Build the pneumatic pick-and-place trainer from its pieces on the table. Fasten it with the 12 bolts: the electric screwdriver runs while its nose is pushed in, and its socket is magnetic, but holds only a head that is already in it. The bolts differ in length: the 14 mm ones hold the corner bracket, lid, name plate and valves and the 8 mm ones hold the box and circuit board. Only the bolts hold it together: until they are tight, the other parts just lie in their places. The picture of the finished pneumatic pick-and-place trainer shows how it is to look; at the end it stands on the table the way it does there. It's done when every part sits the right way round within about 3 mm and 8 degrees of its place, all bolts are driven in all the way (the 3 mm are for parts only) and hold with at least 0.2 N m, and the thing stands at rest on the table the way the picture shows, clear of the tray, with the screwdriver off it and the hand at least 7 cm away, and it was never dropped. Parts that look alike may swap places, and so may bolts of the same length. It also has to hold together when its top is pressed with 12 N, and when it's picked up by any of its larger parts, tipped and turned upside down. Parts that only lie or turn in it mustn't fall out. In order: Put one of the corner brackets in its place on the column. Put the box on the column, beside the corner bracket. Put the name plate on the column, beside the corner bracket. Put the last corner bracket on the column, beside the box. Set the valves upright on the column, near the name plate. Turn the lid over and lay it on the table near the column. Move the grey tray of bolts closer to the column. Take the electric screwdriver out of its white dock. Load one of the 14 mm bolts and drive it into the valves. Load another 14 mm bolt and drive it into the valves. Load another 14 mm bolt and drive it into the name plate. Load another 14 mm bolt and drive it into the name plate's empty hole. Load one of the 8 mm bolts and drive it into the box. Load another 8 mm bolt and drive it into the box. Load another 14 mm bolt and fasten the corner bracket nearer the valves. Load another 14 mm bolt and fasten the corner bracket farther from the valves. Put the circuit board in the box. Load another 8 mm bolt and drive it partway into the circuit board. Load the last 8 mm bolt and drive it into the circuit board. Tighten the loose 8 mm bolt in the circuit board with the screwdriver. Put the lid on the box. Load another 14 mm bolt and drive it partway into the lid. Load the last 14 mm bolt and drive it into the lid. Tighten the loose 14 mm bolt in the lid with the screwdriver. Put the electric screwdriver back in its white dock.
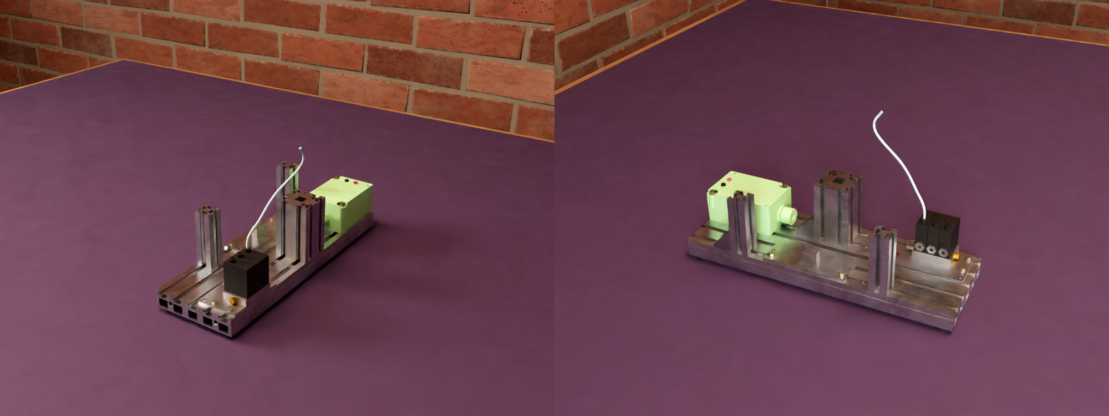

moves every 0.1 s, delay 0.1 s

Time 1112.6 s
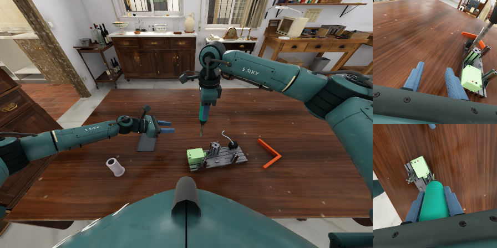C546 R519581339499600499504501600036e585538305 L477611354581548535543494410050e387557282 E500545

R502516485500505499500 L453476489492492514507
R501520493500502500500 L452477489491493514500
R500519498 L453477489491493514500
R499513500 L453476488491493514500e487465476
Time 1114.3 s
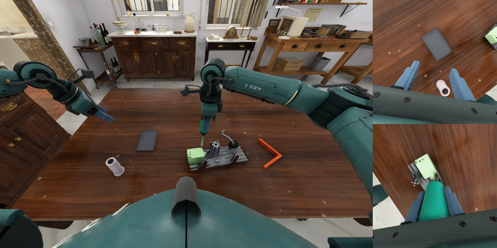C546 R519590334500600499509501600036e587543303 L422582340531590530571499429060e371525257 E500545

hold
hold
hold
hold
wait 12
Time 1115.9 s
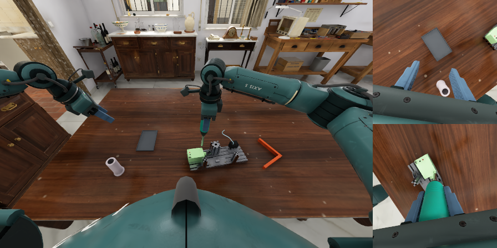C546 R519590334500600499509501600036e587543303 L422582340531590530571499429060e371525257 E500545

hold
hold
hold
hold
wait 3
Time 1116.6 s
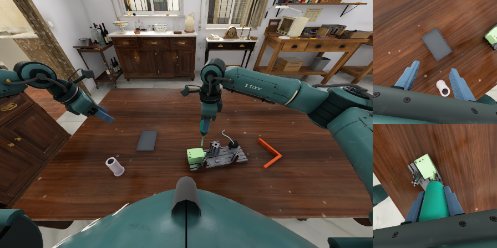C546 R519590334500600499509501600036e587543303 L422582340531590530571499429060e371525257 E500545

hold
hold
hold
hold
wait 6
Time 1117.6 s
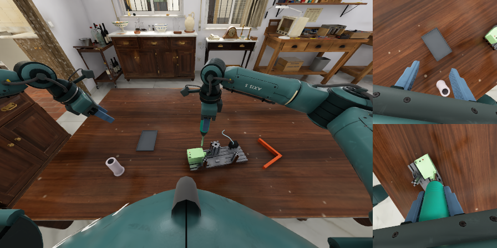C546 R519590334500600499509501600036e587543303 L422582340531590530571499429060e371525257 E500545

hold
hold
hold
hold
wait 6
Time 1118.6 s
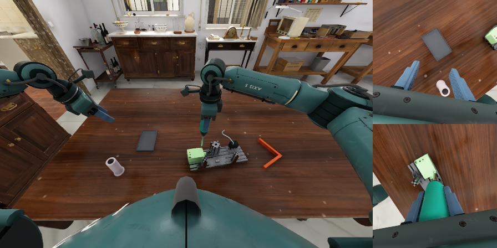C546 R519590334500600499509501600036e587543303 L422582340531590530571499429060e371525257 E500545

hold
hold
hold
hold
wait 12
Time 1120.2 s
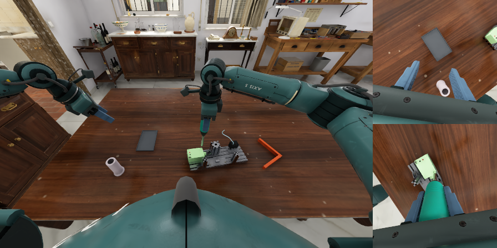C546 R519590334500600499509501600036e587543303 L422582340531590530571499429060e371525257 E500545

hold
hold
hold
hold
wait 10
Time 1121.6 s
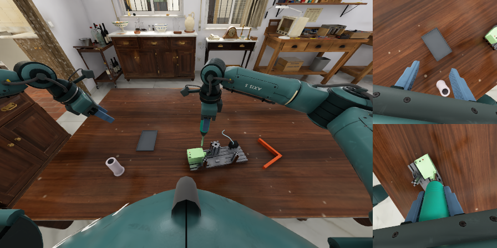C546 R519590334500600499509501600036e587543303 L422582340531590530571499429060e371525257 E500545

hold
hold
hold
hold
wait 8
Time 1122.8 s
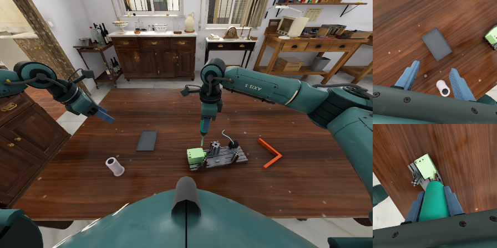C546 R519590334500600499509501600036e587543303 L422582340531590530571499429060e371525257 E500545

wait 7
R499500500
R499502500
R499504500
R499504500
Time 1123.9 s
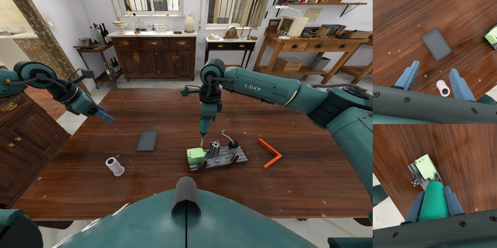C546 R519591334500600499509501600036e587544303 L422582340531590530571499429060e371525257 E500545

R499503500
R500502500
hold
R500500500
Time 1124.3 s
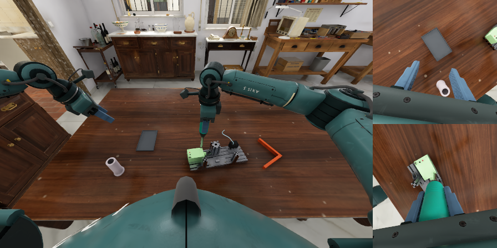C546 R519593334500600499509501600036e587545303 L422582340531590530571499429060e371525257 E500545

hold
R500500500
hold
R500500500
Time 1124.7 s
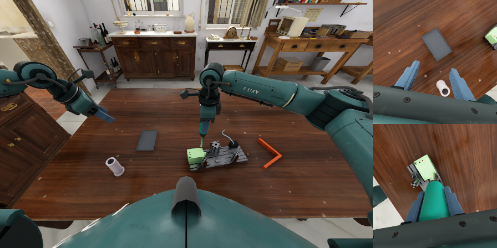C546 R519593335500600499509501600036e587545303 L422582340531590530571499429060e371525257 E500545

R500500500
R500500500
R500500500
R500500500
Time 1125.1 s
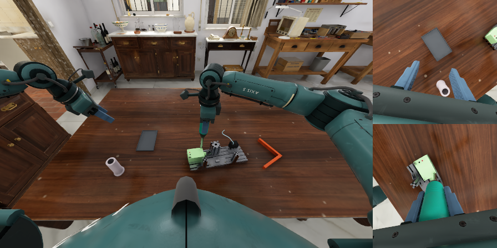C546 R519594335500600499509501600036e587545303 L422582340531590530571499429060e371525257 E500545

R500501499
R500502499
R500502500
R500502500
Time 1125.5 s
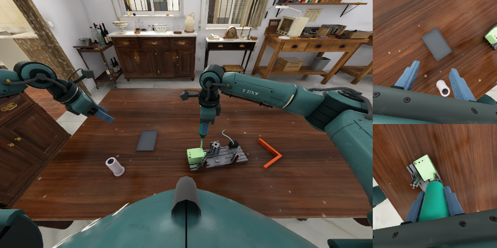C546 R519595334500600499509501600036e587546303 L422582340531590530571499429060e371525257 E500545

hold
R500501500
R500501500
R500501500
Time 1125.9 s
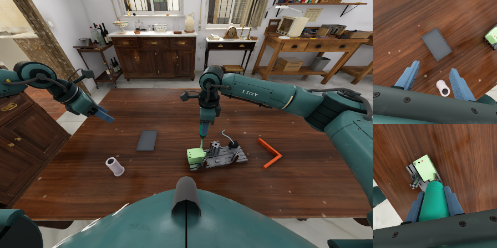C546 R519596335499600499509501600036e587546303 L422582340531590530571499429060e371525257 E500545

R500499500
hold
hold
hold
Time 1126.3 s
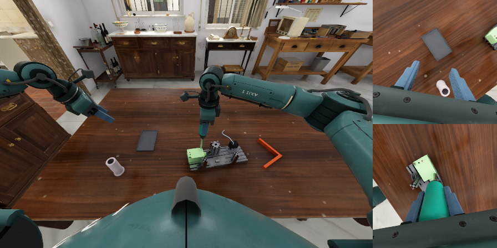C546 R519596335499600499509501600036e587546303 L422582340531590530571499429060e371525257 E500545

hold
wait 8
R500501500
R500503500
R500506500
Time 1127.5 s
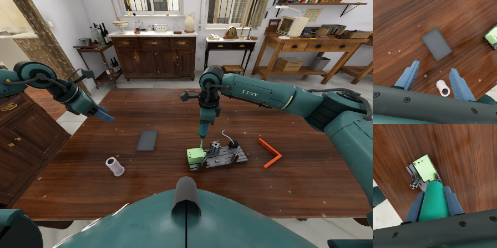C546 R519596335499600499509501600036e587546303 L422582340531590530571499429060e371525257 E500545

R500506500
R500505500
R500505499
R500506499
